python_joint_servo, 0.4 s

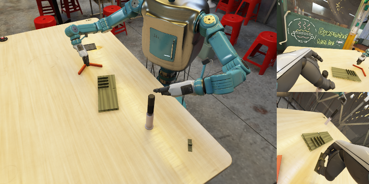R joints 37 50 -11 86 85 -90 -61, 492 -367 96, -1 1 -100, 35 94 0, 0, tips 17 35 106, 19 54 108, 7 45 63. L joints 69 53 -33 74 115 -79 11, 562 275 312, -29 -76 -58, -93 36 0, 53, tips 15 -1 125, 15 -93 125, 6 -44 74. Torso joints 255. Base. Camera 1066 528 833, -56 -43 -71, -62 79 1
right.servo_j([0.651, 0.869, -0.188, 1.497, 1.490, -1.563, -1.059])
right.gripper.move(0.000)
right.move_thumb(0.017, 0.035, 0.106)
right.move_index(0.019, 0.054, 0.108)
right.move_middle(0.007, 0.045, 0.063)
left.servo_j([1.208, 0.919, -0.569, 1.292, 2.000, -1.374, 0.195])
left.gripper.move(0.053)
left.move_thumb(0.015, -0.001, 0.125)
left.move_index(0.015, -0.093, 0.125)
left.move_middle(0.006, -0.044, 0.074)
torso.move(0.255)
base.move(0.000, 0.000, 0.000)

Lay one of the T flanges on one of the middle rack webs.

right.servo_j([0.816, 0.743, -0.344, 1.436, 1.487, -1.698, -1.209])
right.move_thumb(0.019, 0.039, 0.105)
right.move_index(0.019, 0.049, 0.105)
left.servo_j([1.207, 0.919, -0.569, 1.290, 2.001, -1.374, 0.194])
